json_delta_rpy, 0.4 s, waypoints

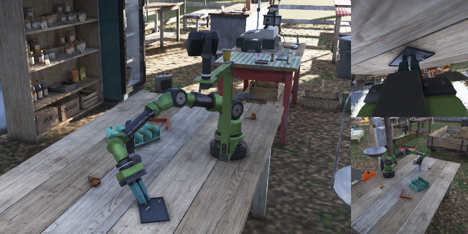R 181 541 23, -58 20 -79, -32 -95 0, 11. Camera -346 1702 771, 32 -89 -33, -94 -34 1

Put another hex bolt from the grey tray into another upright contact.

{"arm": {"position": {"x": -1.9, "y": -0.7, "z": 4.0}, "rotation": {"roll": 0.0, "pitch": 0.0, "yaw": 0.9}, "grip": 0.00}}
